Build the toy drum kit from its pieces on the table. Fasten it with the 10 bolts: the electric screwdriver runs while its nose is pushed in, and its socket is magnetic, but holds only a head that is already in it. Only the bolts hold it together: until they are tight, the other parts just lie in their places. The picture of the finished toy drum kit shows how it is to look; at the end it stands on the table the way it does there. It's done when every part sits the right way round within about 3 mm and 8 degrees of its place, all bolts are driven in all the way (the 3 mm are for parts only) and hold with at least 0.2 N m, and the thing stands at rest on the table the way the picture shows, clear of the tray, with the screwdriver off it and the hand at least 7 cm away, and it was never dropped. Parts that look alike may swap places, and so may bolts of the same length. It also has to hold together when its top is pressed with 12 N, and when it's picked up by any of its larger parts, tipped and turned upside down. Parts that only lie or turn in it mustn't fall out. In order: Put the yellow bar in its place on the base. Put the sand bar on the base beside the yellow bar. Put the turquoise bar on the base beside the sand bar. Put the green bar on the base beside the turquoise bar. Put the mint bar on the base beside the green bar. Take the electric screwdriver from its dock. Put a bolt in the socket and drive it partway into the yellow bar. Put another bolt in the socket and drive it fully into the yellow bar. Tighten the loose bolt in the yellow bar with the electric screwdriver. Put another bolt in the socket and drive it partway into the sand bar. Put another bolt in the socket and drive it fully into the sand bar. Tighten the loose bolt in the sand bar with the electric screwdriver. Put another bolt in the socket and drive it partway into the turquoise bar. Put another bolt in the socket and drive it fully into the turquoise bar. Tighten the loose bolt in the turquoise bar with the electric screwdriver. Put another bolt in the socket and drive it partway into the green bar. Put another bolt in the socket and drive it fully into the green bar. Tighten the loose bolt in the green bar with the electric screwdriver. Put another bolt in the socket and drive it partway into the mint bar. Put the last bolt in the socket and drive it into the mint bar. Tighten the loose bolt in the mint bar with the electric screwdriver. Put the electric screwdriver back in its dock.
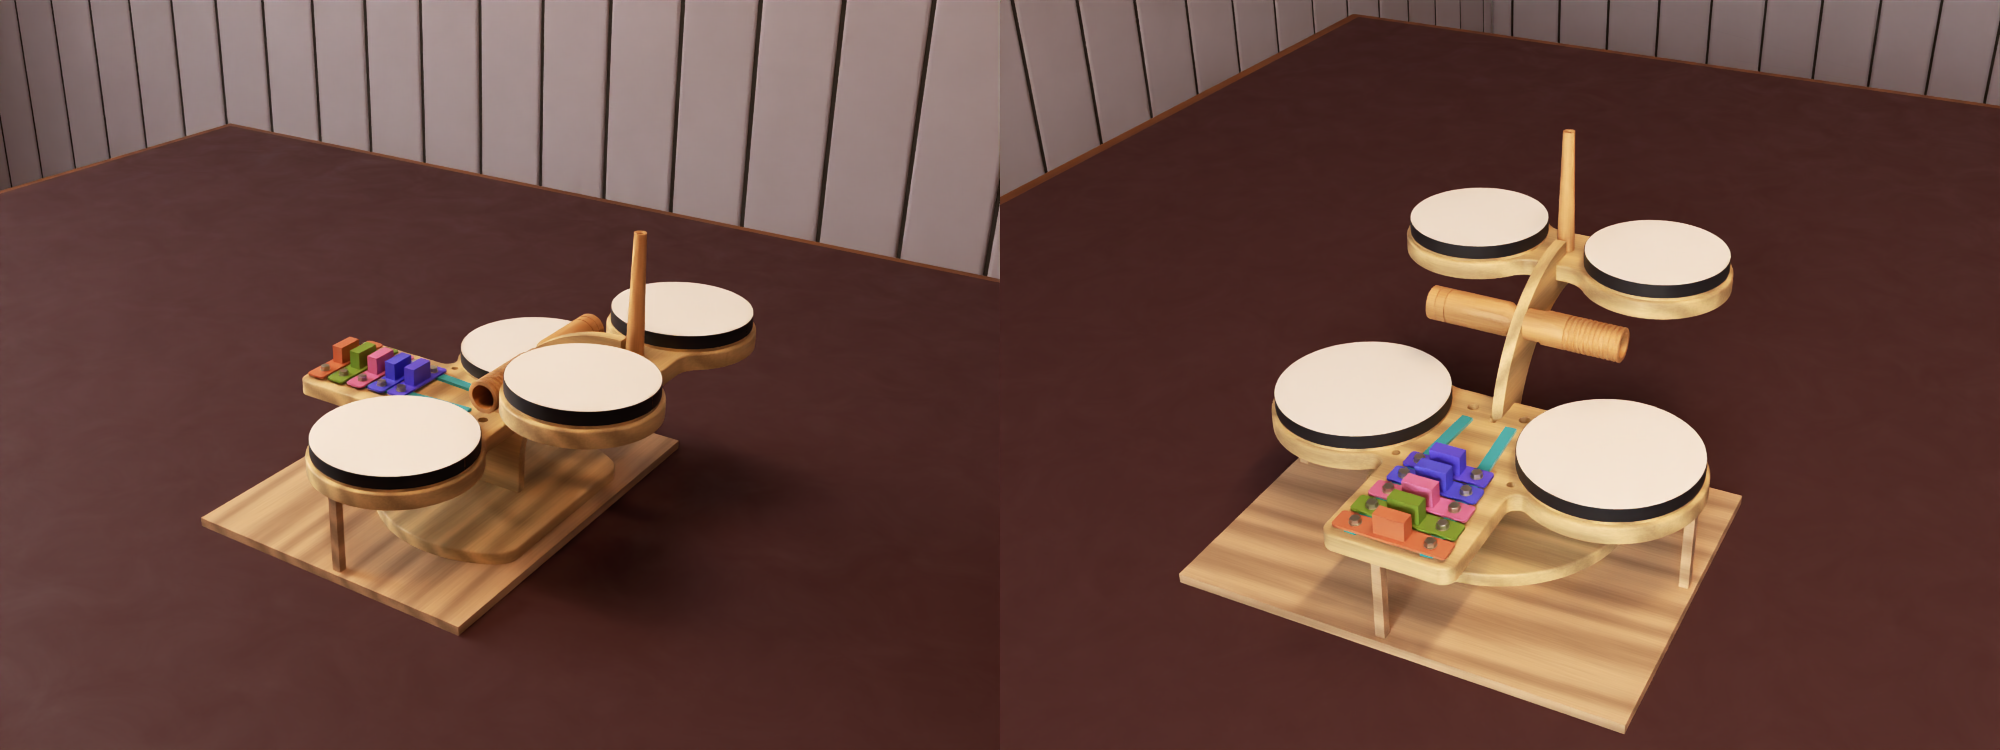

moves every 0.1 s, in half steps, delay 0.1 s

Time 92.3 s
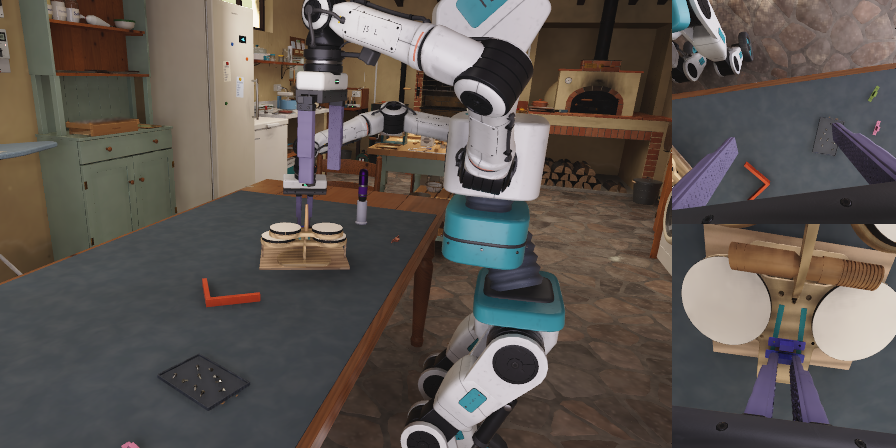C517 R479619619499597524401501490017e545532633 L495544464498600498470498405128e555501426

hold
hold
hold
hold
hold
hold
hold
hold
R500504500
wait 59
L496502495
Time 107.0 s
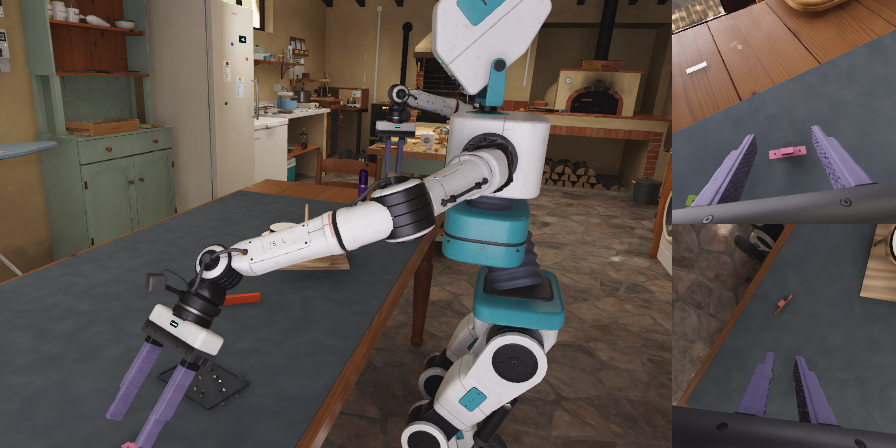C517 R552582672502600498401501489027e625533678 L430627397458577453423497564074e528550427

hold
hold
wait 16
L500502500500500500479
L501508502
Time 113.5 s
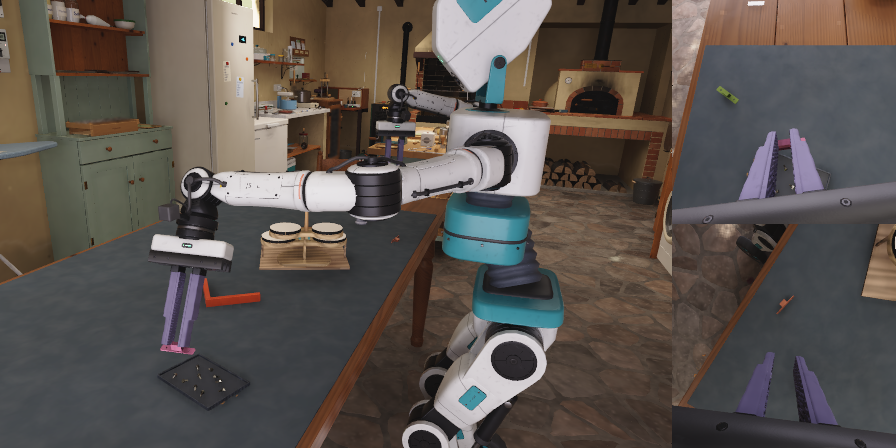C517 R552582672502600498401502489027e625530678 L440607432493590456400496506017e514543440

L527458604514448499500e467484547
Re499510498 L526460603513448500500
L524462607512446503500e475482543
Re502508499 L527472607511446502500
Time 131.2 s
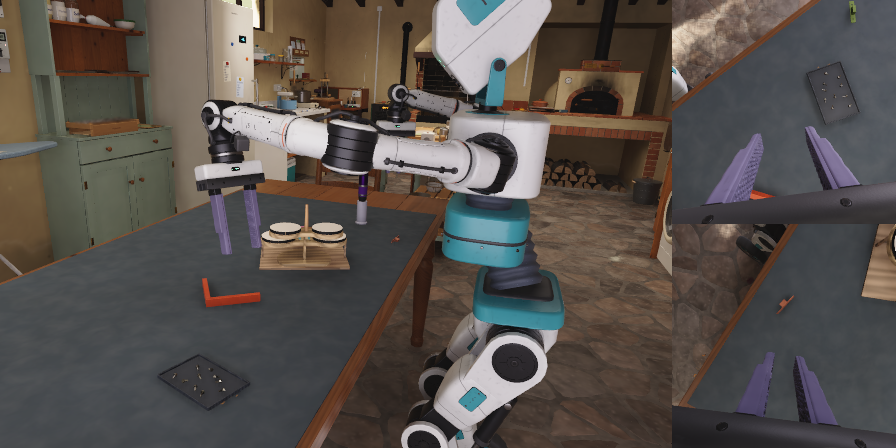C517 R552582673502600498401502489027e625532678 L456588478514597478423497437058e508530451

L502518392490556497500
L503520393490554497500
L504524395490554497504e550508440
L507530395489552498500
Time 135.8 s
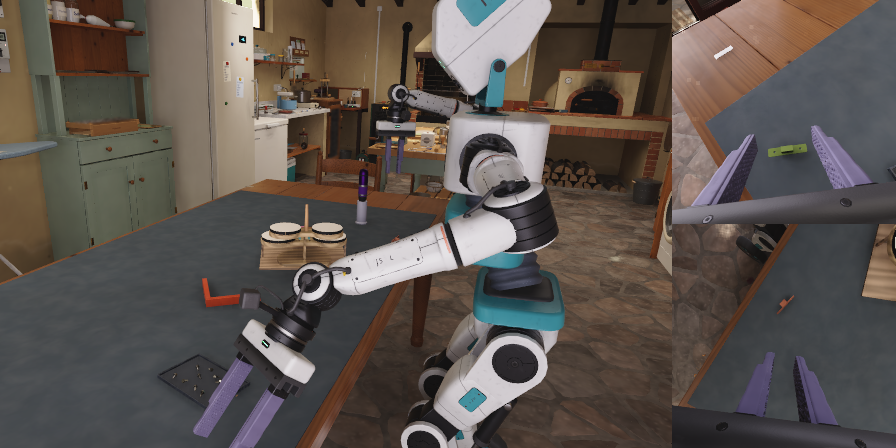C517 R552582673502600498401502489027e625533678 L463627389448577464440497580074e566546411

L501526502501500502460
L500530500500500500463
L500528500
L501520502
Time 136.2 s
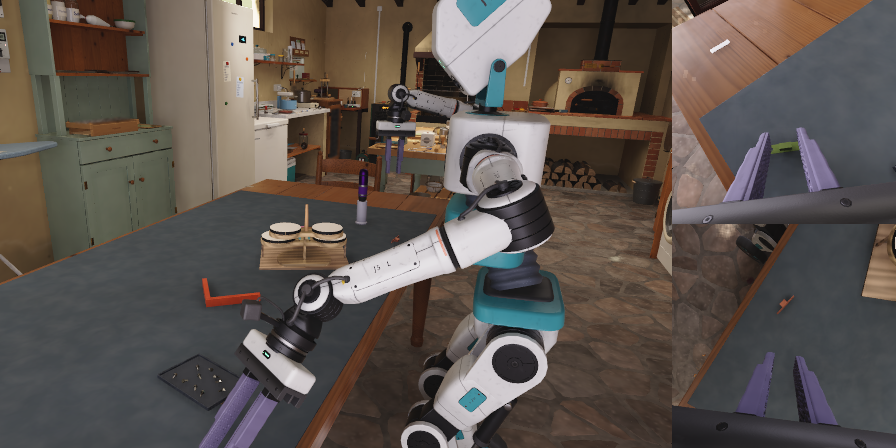C517 R552582673502600498401502489027e625533678 L463633389448577464440497580034e563546411

L502510499
hold
hold
L501500502500500500470
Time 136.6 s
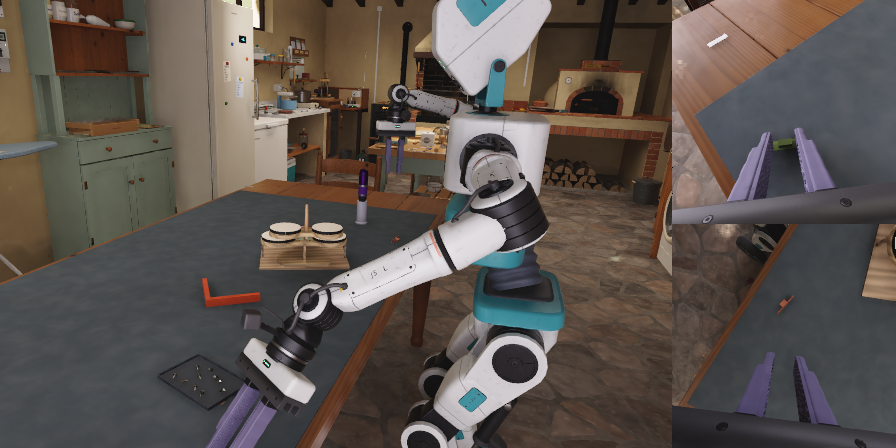C517 R552582673502600498401502489027e625533678 L463635389448577464440497580030e562546411

hold
hold
hold
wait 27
L500496500
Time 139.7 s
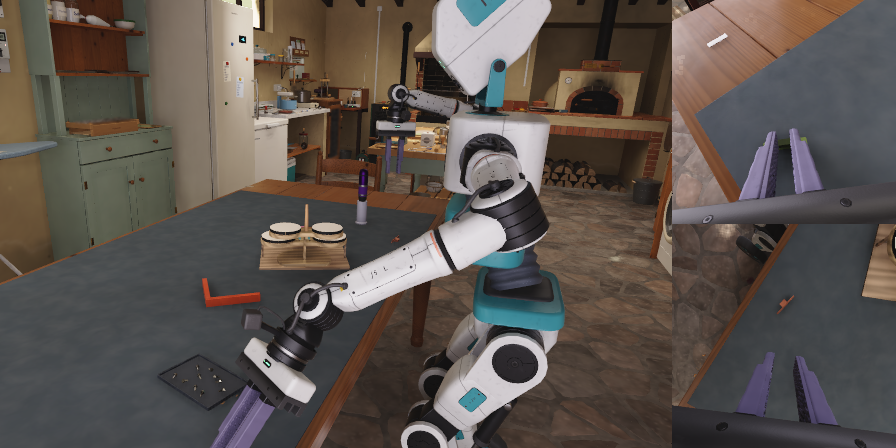C517 R552582673502600498401502489027e625533678 L463635389448577464440497580017e562546411

L500486500
L501472504503498500500
L500456517510492503500
L500444537516486505500
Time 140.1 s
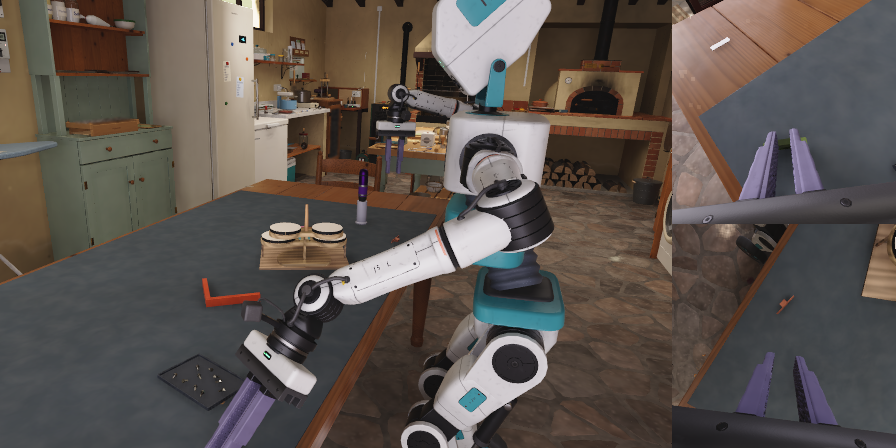C517 R552582672502600498401502489027e625533678 L463629390448578465438494578017e565545411

L502436560529478509500
L504432576537470513500e526512498
L503432582540468513500
L503432585541468512500
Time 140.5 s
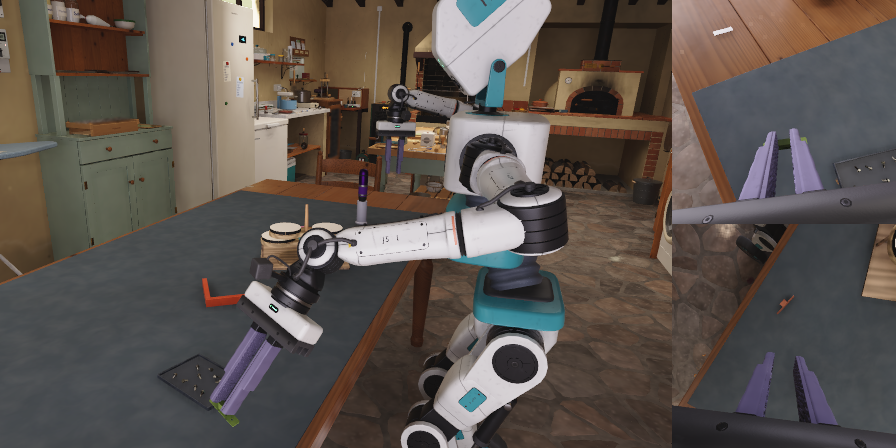C517 R552582673502600498401502489027e625533678 L464616403448581473427474563017e570546410

L503432585542466509500
L503434588543466508500e494510502
L502438593545464507500
L503442595544462505500
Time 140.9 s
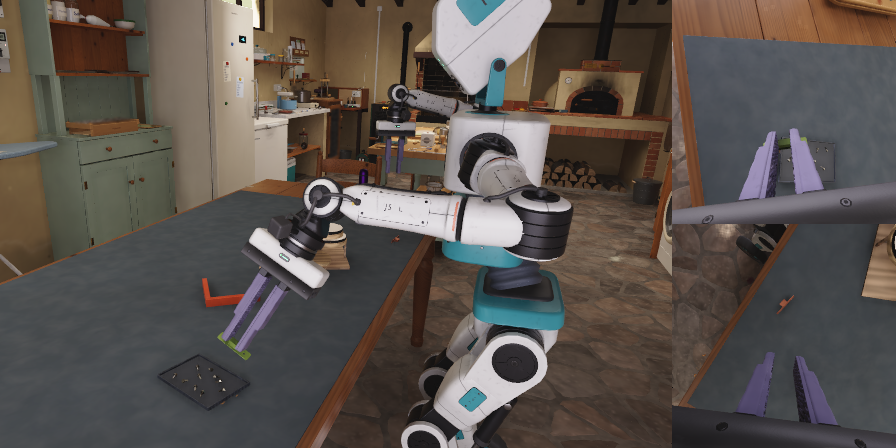C517 R552582672502600498401502489027e625532678 L464599424447584487417451526017e571549410

L504448596544460502500
L502450600546460501500
L503452602546460501500e464498505
L504454604546460498500
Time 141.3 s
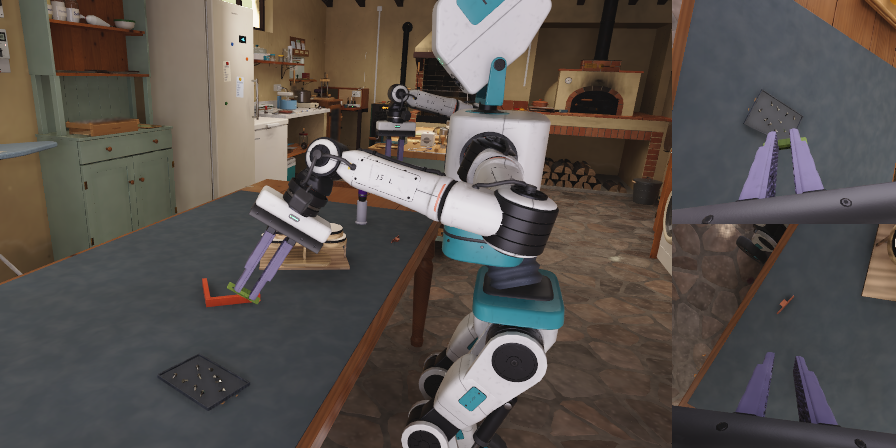C517 R552582673502600498401502489027e625532678 L465588446447585499416448483017e564547411

L506460605545460494500
L507466607546458491500
L505468608546456491500
L505470608544456490500
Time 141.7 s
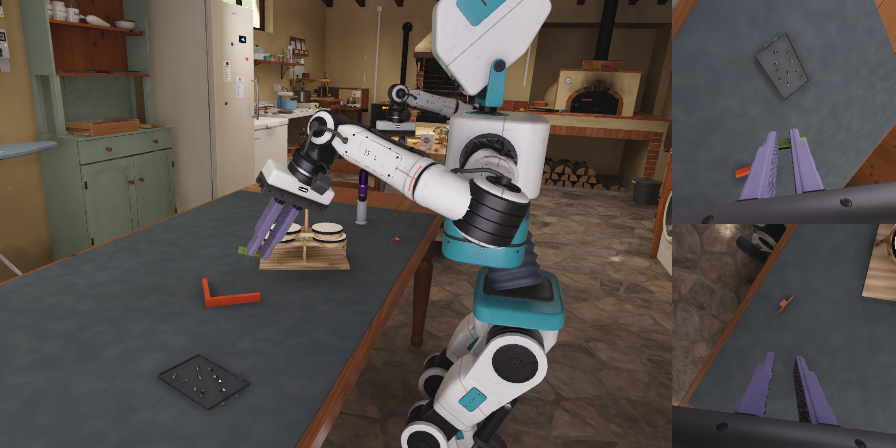C517 R552582673502600498401502489027e625532678 L466580468450586512426465442017e553544413

L505474608545458487500
L506480610545458484500
L506482610544456482500e448470524
L506484610542456479500
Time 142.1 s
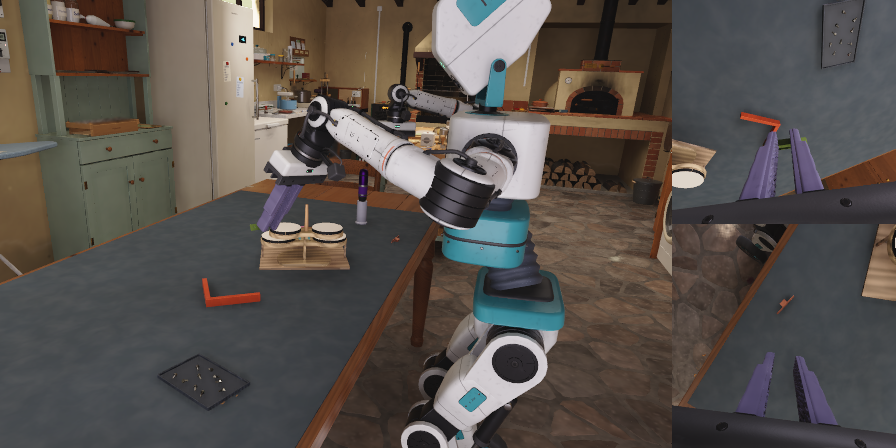C517 R552582673502600498401502489027e625532678 L468576489454586522445492417017e545540416

L506486610541458477500e447468532
L506488610539458476500
L506488610537458475500
L509492610535458474500e446472548
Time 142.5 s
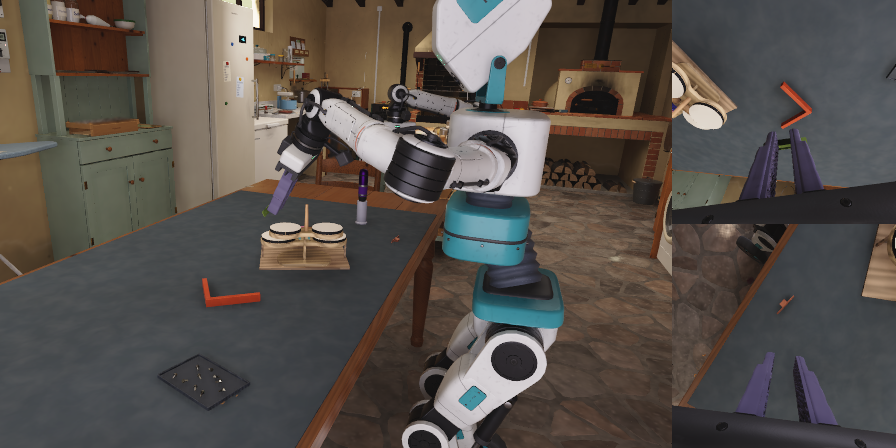C517 R552582672502600498401502489027e625531678 L469573515460585534480528406017e529532427

L509492610536458471500
L506494610535458469500
L506500610532460469500e451480561
L508506608531460467500
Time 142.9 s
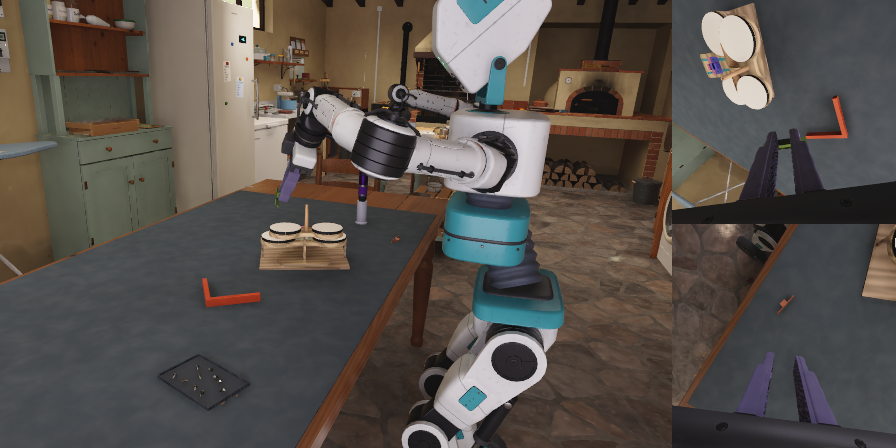C517 R552582672502600498401502489027e625532678 L472573539468584543518551416017e517526439

L508508608528460467500
L508512608527460465500
L508516608525462464500e461496576
L507522607524462465500
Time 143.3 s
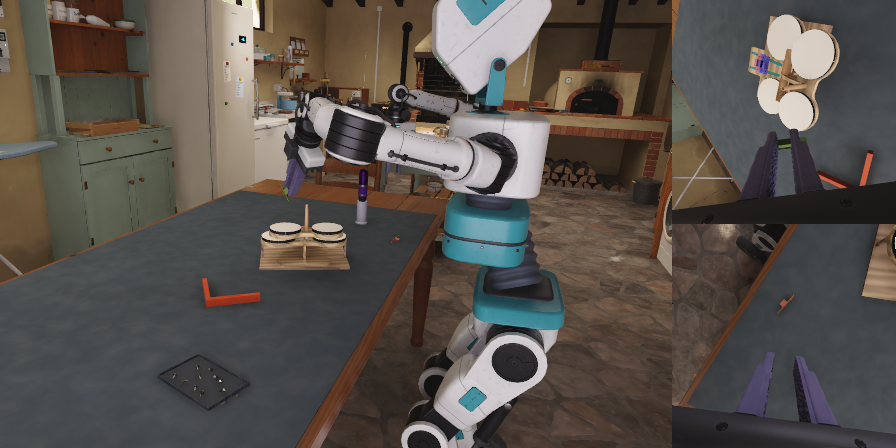C517 R552582673502600498401502489027e625532678 L474576563476583551555555437017e507524456

L504528604521462465500
L503534602518464464500
L505540601517464465500
L505542598517464465500e482520583
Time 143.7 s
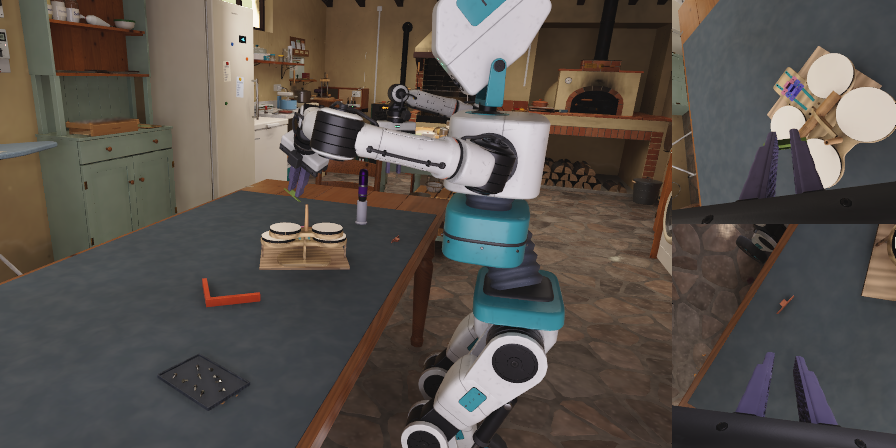C517 R552582673502600498401502489027e625532678 L475582584483581556580544460017e502527470

L504546596514466465500
L503554592512466466500
L504558589511468467500
L503560585509468468500
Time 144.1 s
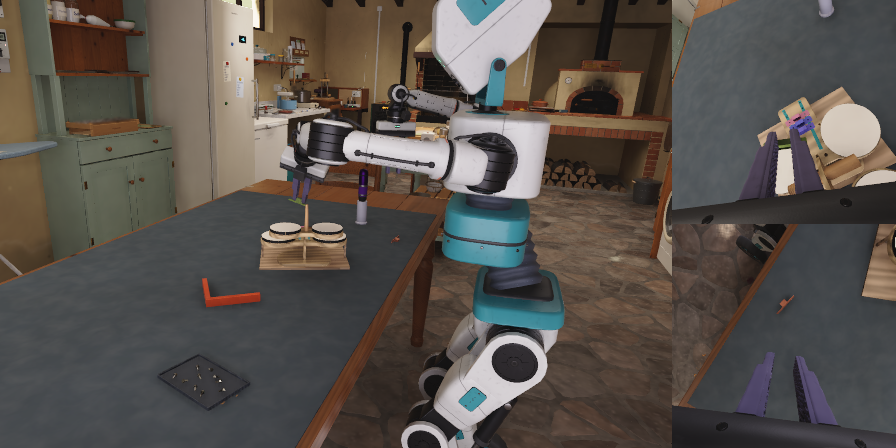C517 R552582673502600498401502489027e625532678 L477594607491579560597520489017e499535493

L503560582509470468500e511542582
Re502498499 L503560575509472471500
L500552554506480481500
L500544530503488490500
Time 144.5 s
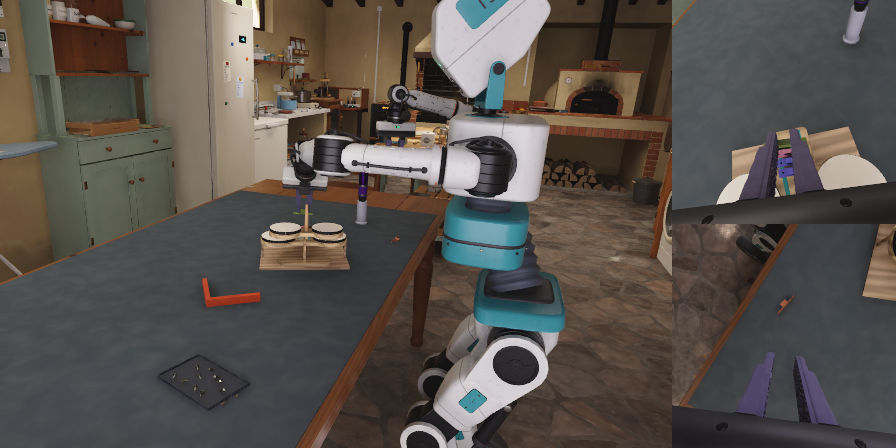C517 R552582673502600498401502489027e625532678 L479606624496578563600498508017e502544510

L497542510
L496530501
L496516498500500500500
hold
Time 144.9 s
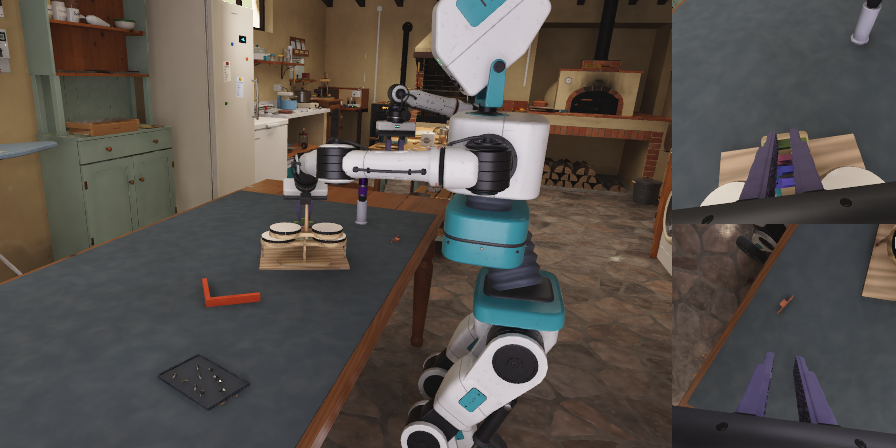C517 R552582672502600498401502489027e625532678 L479613625496577563599497511017e503548512

hold
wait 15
L500502500
L500508500
L500514500501500502500
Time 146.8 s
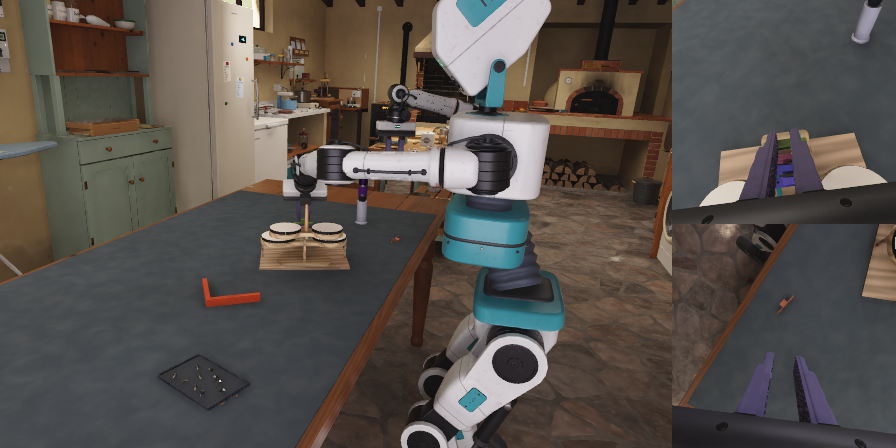C517 R552582673502600498401502489027e625532678 L478613625496578563599497511017e503549512

L498516501
L498516501
L500514500
L500512500
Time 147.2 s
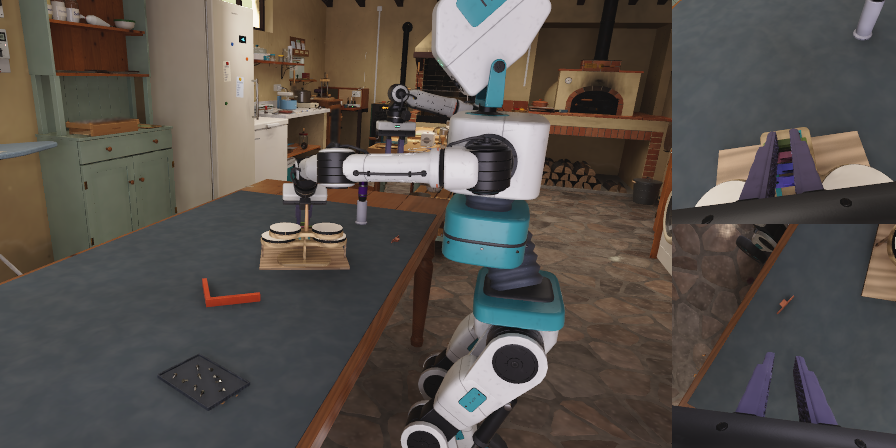C517 R552582673502600498401502489027e625532678 L478616625495577563599497511017e503550512

L500508500
L500506500
hold
hold
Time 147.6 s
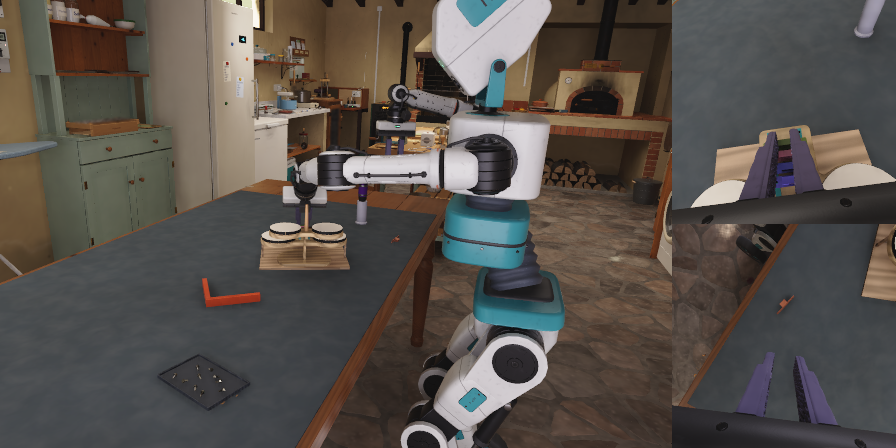C517 R552582672502600498401502489027e625532678 L478618625495577564599497511017e503551512

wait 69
R500498500 L500504500499500498515
R498486501 L500504500499500498510
R498476501500496500503 L500502500
R500480497500482500500 L500490500
R502490493502464499507 L502472499
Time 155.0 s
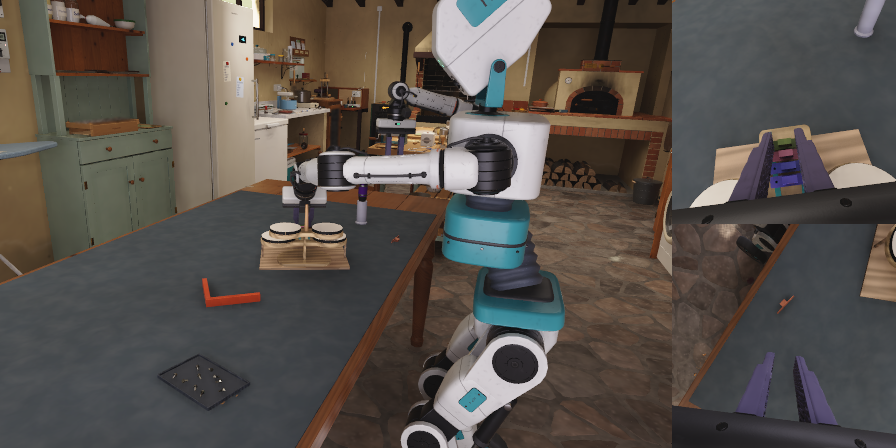C517 R552579673502600498401502486027e625531678 L478618625496577563599497511027e503551512

R503506490502450499500 L500456490498500501500
R503522490502442499504 L499444478496500501500e490454480
R503528490500438500500e506506501 L498434457493500500500e491418472
R503526490500438500503 L498428440489500498500e494402462
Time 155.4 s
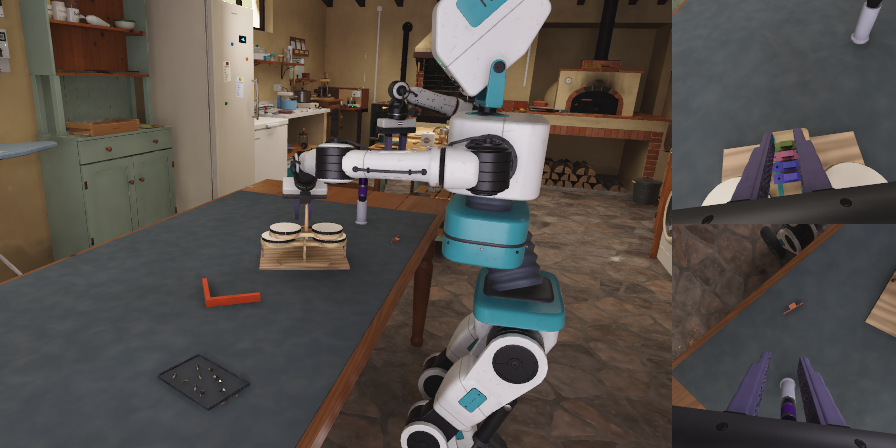C517 R553582671503600501414503450038e625532678 L478608622495579562599498511027e501540507

R503524490502438499500 L497422428487500500500
R506528491500438497504 L499430421484502499500e501434447
R503526490499440498500 L497434418483502497500
R503524490499440498504 L497440412483502497500
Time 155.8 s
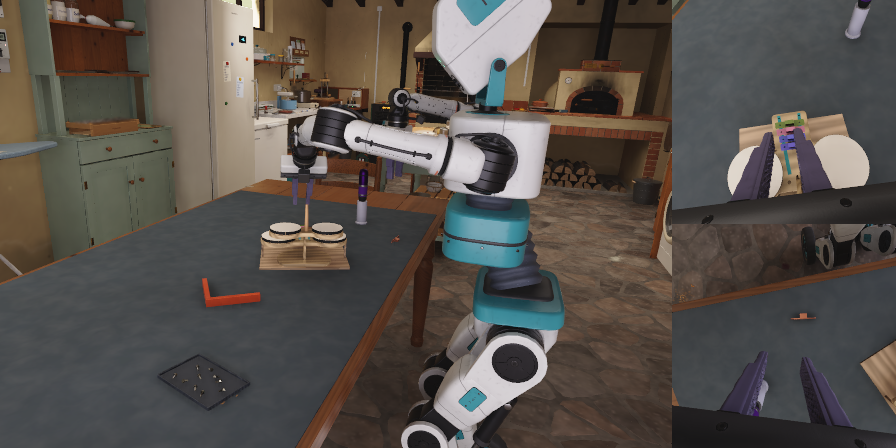C517 R553586669504600502441504419045e626533678 L478593608495583555599499511027e501527499

R503524490499438498500 L497446408483500497500
R503526490500438500504 L496454404483500497500e510460443
R504528489500438500500 L496464396482502499500
R504526489499438498504 L496470394480502497500
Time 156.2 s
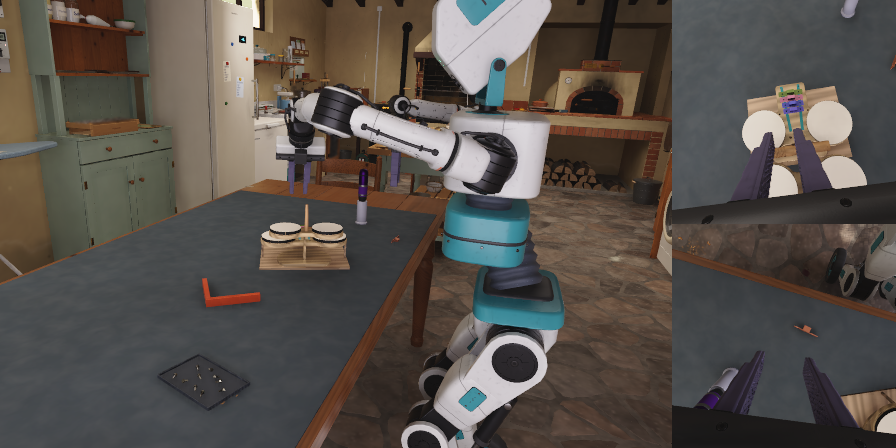C517 R554593666503600504490504401053e627535678 L477580585496590544599499511027e503516483

R502526489499438498500 L494480390480500497500
R503524490499438498503 L492488389480500497500
R504524489499438498500 L494494388480502497500e519488441
R503526490499440498504 L495498389482502496500
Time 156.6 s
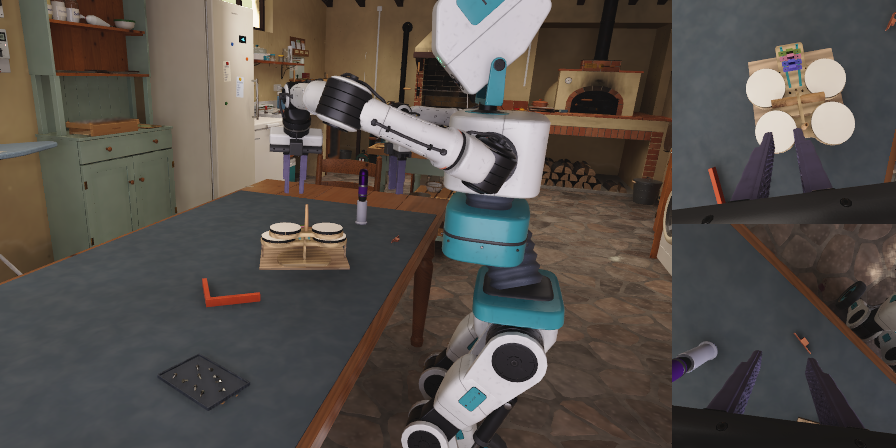C517 R555598664502600504537503407060e627536678 L475576562497595531599499511027e506513469

R503526490499440498500 L497506388482500496500
R503526490499438498504 L497514388482500499500
R504526489499438498500 L495524392482500499500e520506446
R504526489499438498504 L496536396483500497500
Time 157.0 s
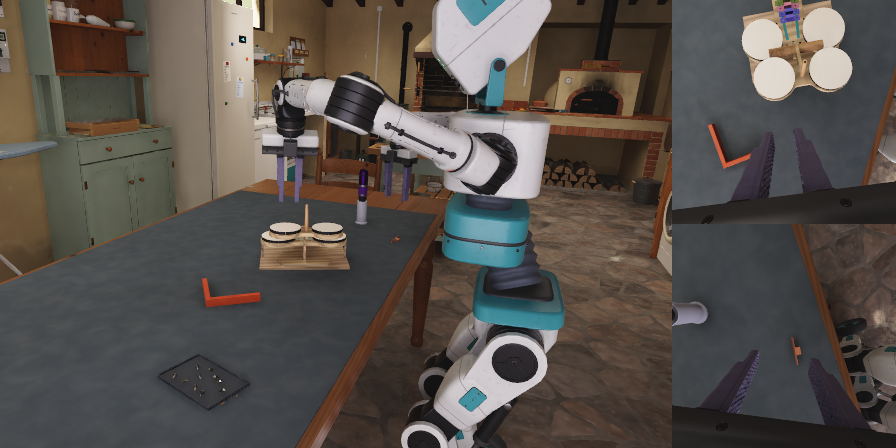C517 R556604662502600504575502433068e628538678 L475578538499598519599499511027e511514456

R503524490499438498500 L496546401485498496500
R502524489499440498504 L497556405485498496500
R503524490499440498500 L498564410485500496500
R503526490497438500503 L498566417486500498500e515522467
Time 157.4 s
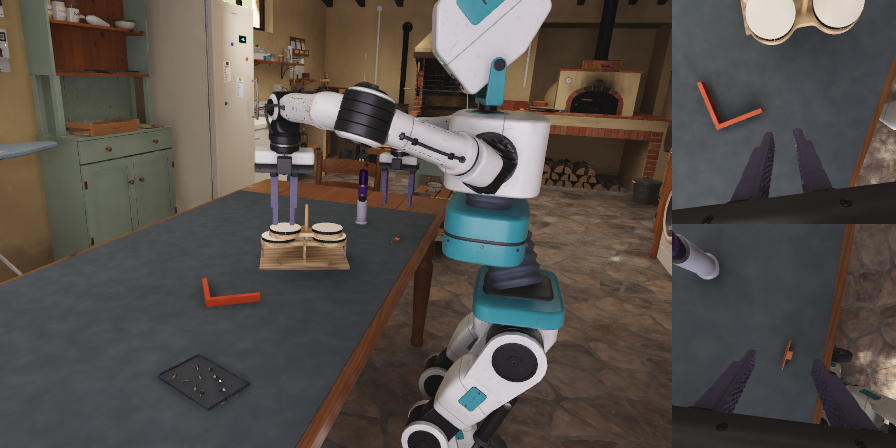C517 R556609659501600504597500474076e627538678 L474588516501600508599498512027e514520446

R503526490497438500500 L498566427489498498500
R503526490500438500504 L496560438492498499500
R503526490500438500500 L497544455492500499500
R503526490497438500504 L498526474494500499500
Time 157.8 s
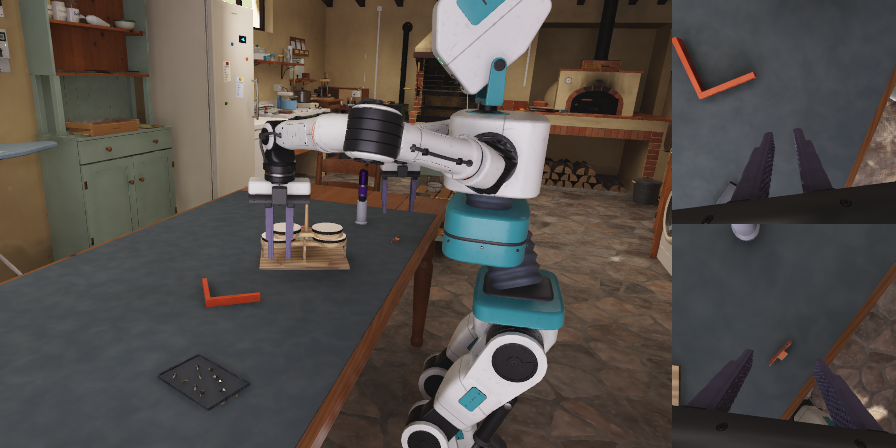C517 R557615657499600503598500521083e628539678 L473602501502600501599498513027e517525441

R504524489497440500500 L499512488
R504524489497440500504
R503526490497438500500
R503528490498440501500
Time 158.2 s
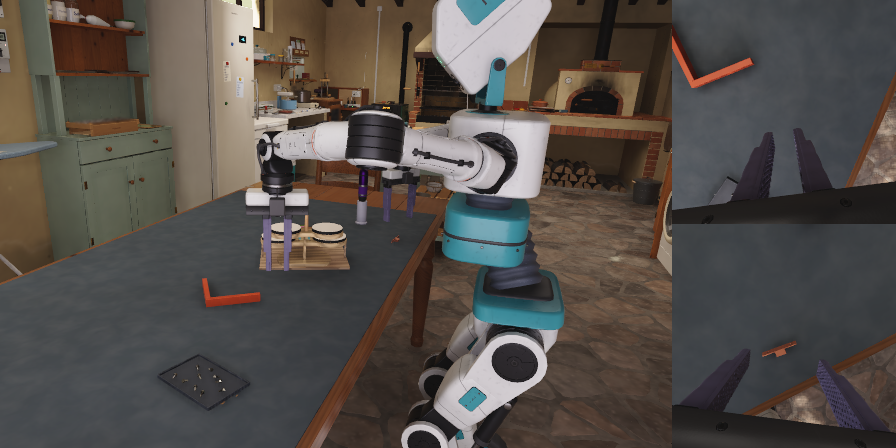C517 R558621655499600501578501563091e627540678 L473604499503600499599498513027e517525440

R503530490500446500500
R501532492500456500500
R501532494498476501500
R500526500500492500506
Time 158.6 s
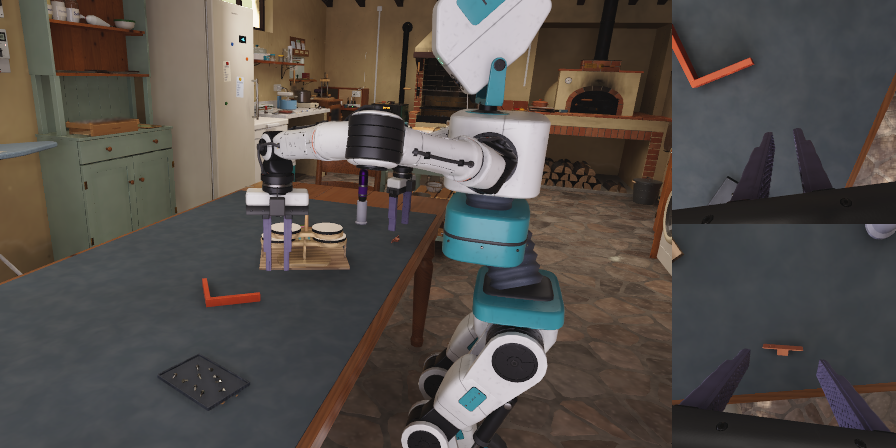C517 R559628653498600499550501587091e626541678 L473604499503600499599498513027e517525440

R500514500500500500500
hold
hold
R500500500500500500497
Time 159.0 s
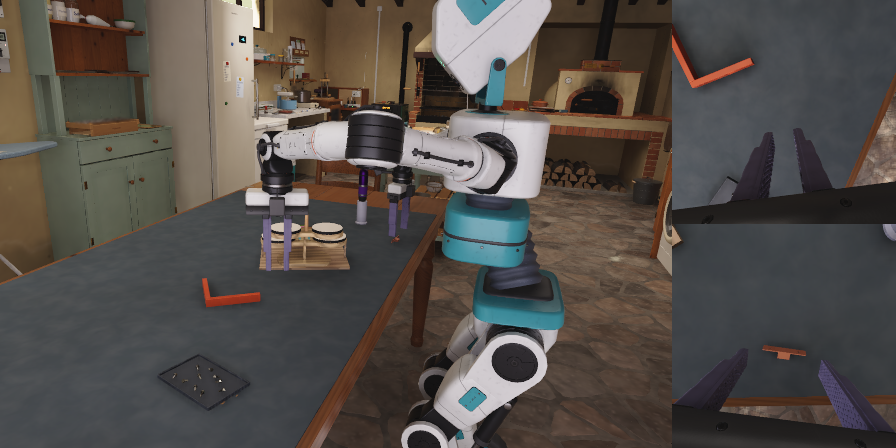C517 R559630653498600499549502587097e625541679 L473604499503600499599498513027e517525440

hold
hold
R500500500500500500507
hold
hold
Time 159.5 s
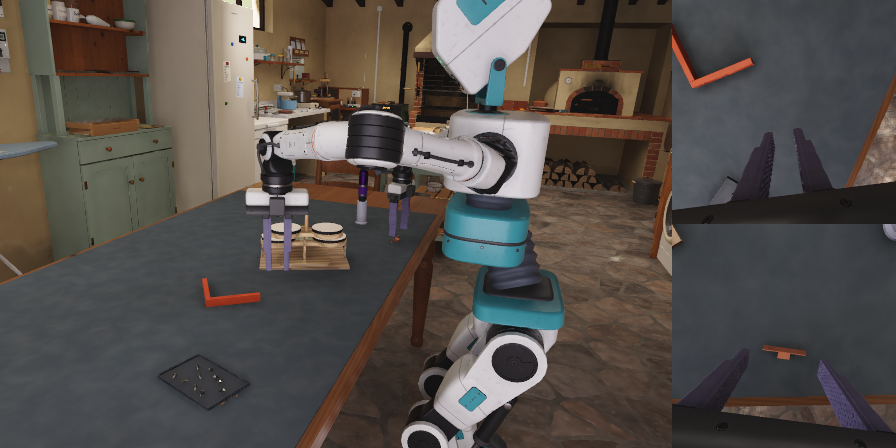C517 R559630653498600499549502587094e625541679 L473604499503600499599498513027e517525440

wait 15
R500502500500500500492
R500512500
R500522500500500500484
R500528500
R500530500
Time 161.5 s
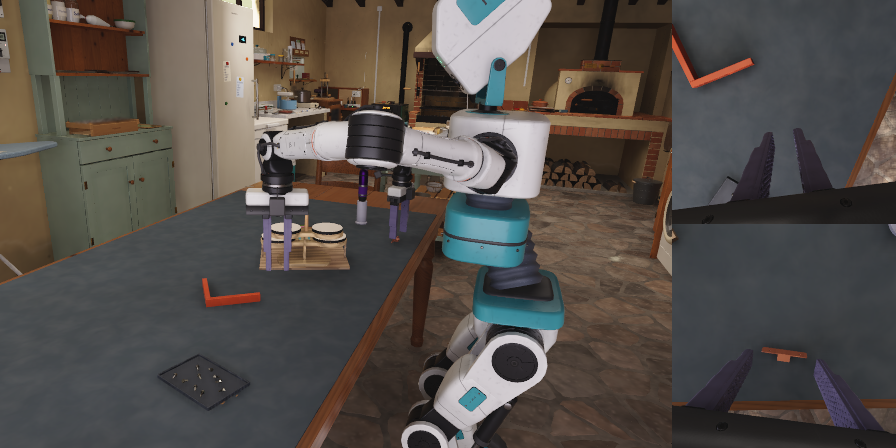C517 R558634653498600499549502587078e624542679 L473604499503600499599498513027e517525440

R500524500
R500516500
R502508499
hold
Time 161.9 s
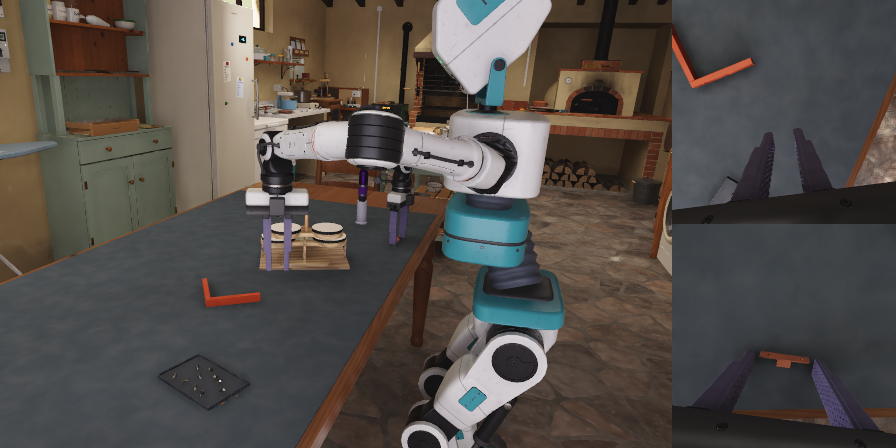C517 R559638653498600499549501587078e623542679 L473604499503600499599498513027e517525440

hold
R500500500500500500460
R498500501500500500460
R498500501500500500460
hold
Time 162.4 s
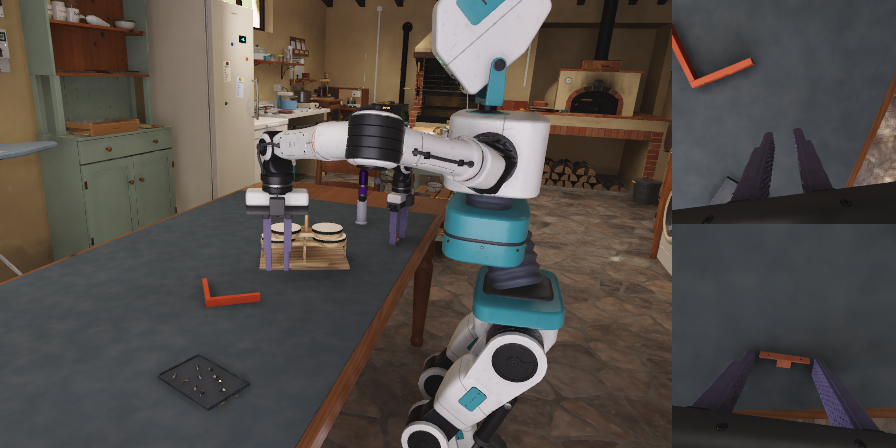C517 R558638653498600499549502587064e623542679 L473604499503600499599498513027e517525440

R500500500500500500490
R500500500500500500490
R500500500500500500490
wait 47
R500490500
R500478500500502500500
R500468503499516498500
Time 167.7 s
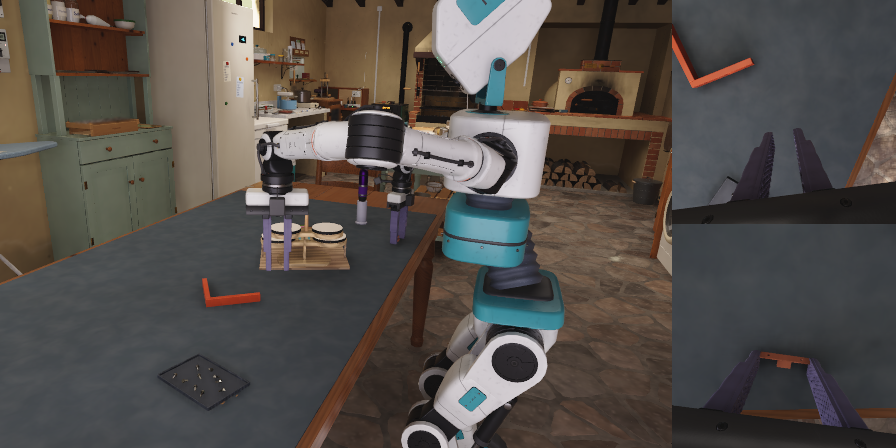C517 R558637653498600499549502587064e624542679 L473604499503600499599498513027e517525440

R499462508498536497500
R500468510491550492500
R499482508487554485500
R498494504477552479500
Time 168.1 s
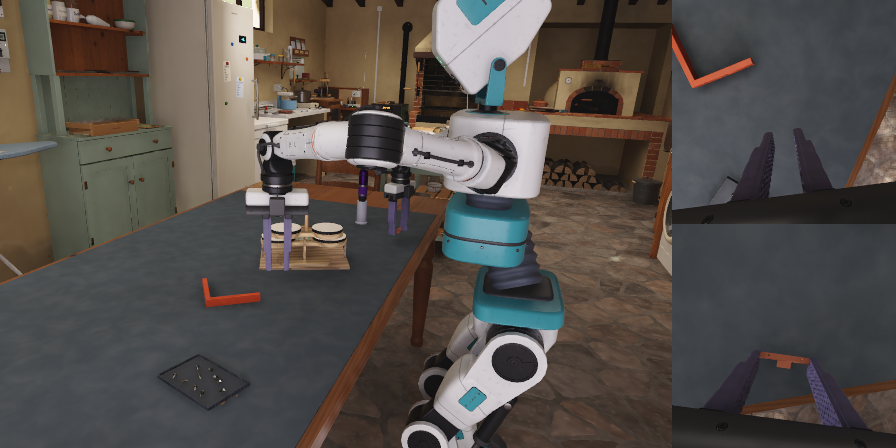C517 R558630654502600495572503570064e624541679 L473604499503600499599498513027e517525440

R500500500469548478500e475492503 L500500500
R500502497462542479500
R502506496457538479500
R500506493453534480500
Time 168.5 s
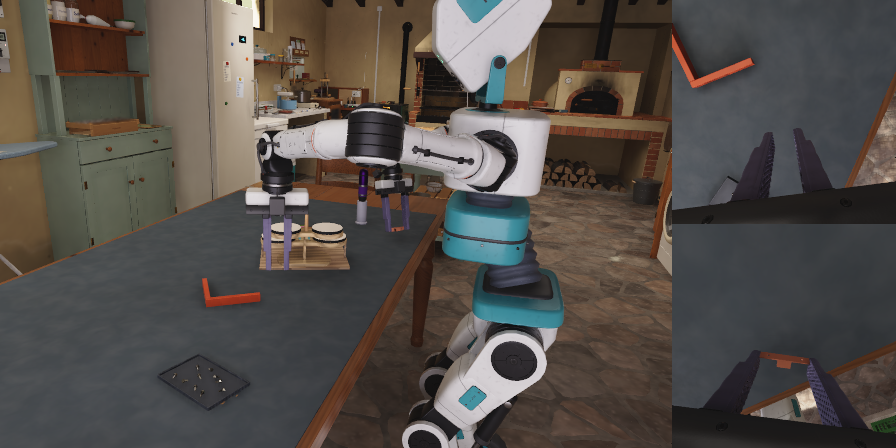C517 R558629654511595472590502544064e620540679 L473604499502600499599498513027e517524440

R497504492450530482500
R497506492448528486500
R495506494447528489500
R494506495446526490500
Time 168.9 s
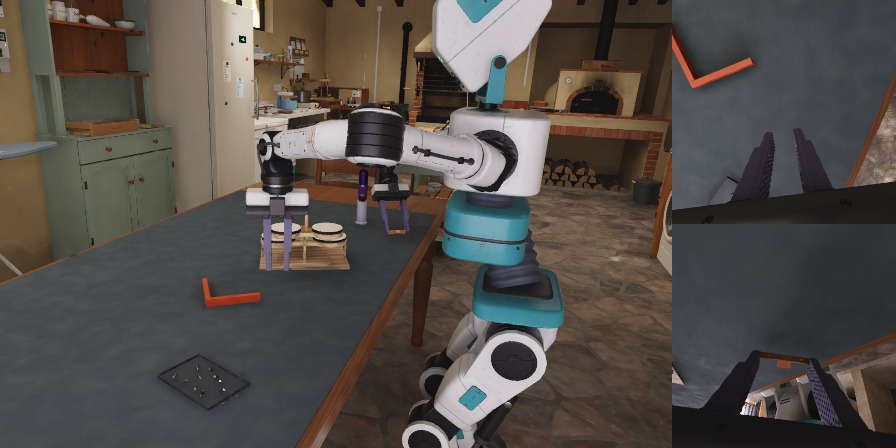C517 R558631653511572432598501518064e609547679 L473604499502600499599498513027e517524440

R492508496445524493500
R490512497455518496500e443564483
R494514499472512499500 Le501502502
R496514501487506500500
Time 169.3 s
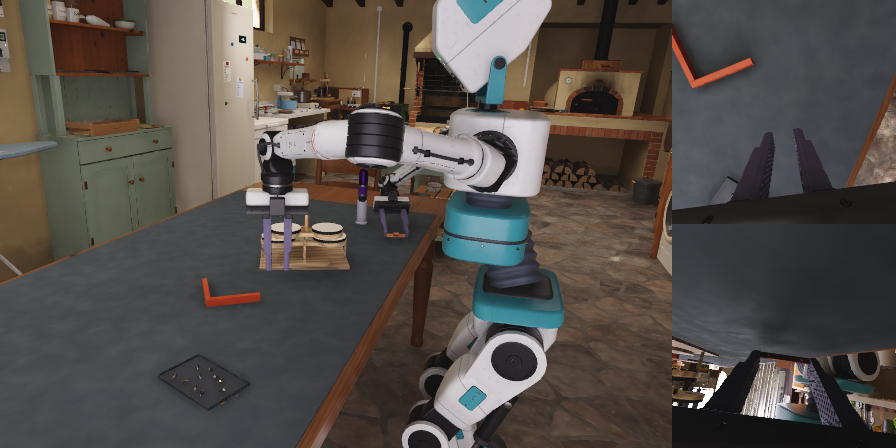C517 R556634652502543410600500502064e598560675 L473605499502600499599498513027e517525440

R500516500
R500514500
R500506500500500500500
R500502500
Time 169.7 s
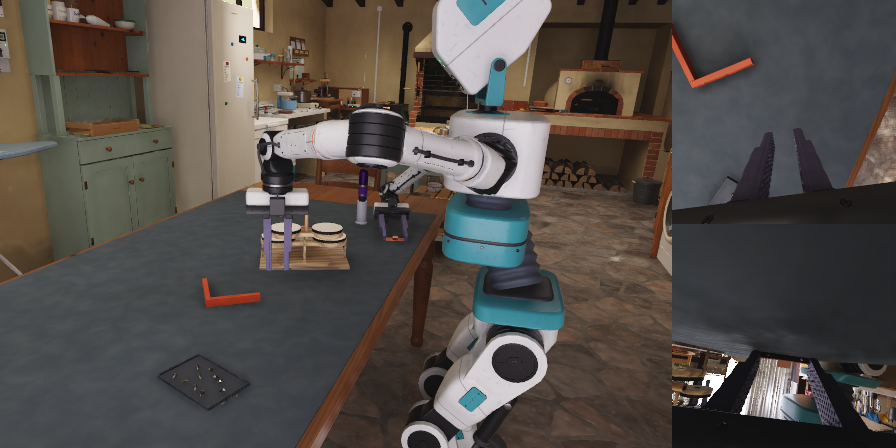C517 R556636652500539408600500500064e596563674 L473604499503600499599498513027e517525440

hold
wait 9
R500502500500500500514
hold
hold
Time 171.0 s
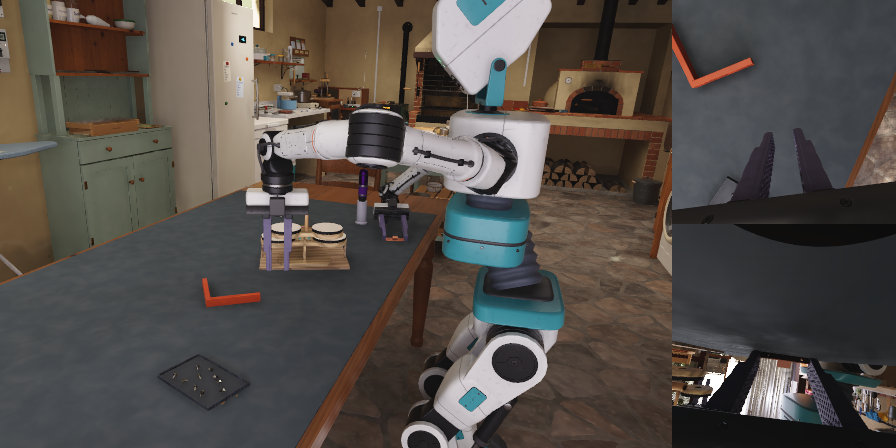C517 R556636652500539408600500500064e596563674 L473604499503600499599498513027e517525440

hold
hold
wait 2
R502496499
R503486500502500499496
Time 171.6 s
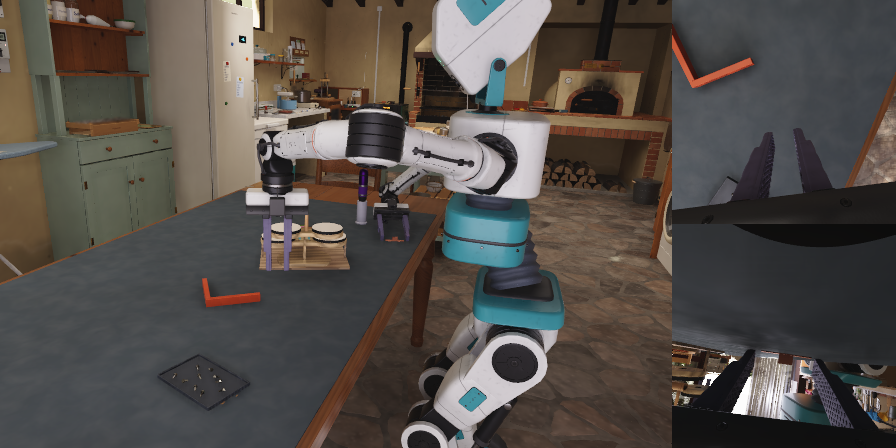C517 R556636652500539408600500500077e595563674 L473604499503600499599498513027e517525440

R501482502514500499500
R500488500533500501492
R500492500548500502500
R501494502554500502496
